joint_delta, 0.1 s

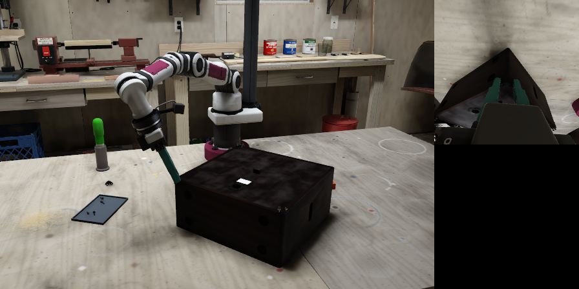R joints 39 65 34 -22 116 13, 442 -264 147, 0 38 -92, -100 2 0, 23. Camera 1333 -389 553, -91 24 -34, 26 97 0

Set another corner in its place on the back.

R500502498499500500477
